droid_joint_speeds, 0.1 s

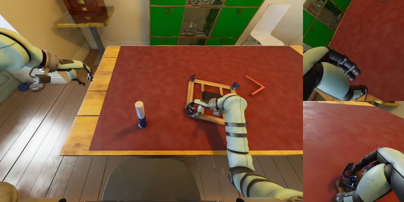R joints 16 20 12 109 97 -110 26, 434 -220 21, -25 44 -86, 87 49 0, 26, tips 13 12 104, 13 66 105, 6 36 57. L joints 59 95 -39 122 111 -64 30, 471 274 231, 0 0 -100, -82 57 0, 19, tips 13 -23 105, 18 -55 105, 4 -56 105. Torso joints 194. Base. Head 0 46. Camera 168 0 540, 55 0 -84, 0 -100 0

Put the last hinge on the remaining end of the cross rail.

[0.01, 0.05, 0.00, 0.03, 0.05, -0.01, 0.05, 0.66, 0.000, 0.000, 0.000, 0.000, -0.014, -0.002, 0.000, 0.002, 0.017, 0.00, 0.00, 0.00, 0.00, 0.00, 0.00, 0.00, 0.76, 0.000, 0.000, 0.000, 0.000, 0.000, 0.000, 0.000, 0.000, 0.000, 0.000, 0.000, 0.000, 0.00, 0.00, 0.00]
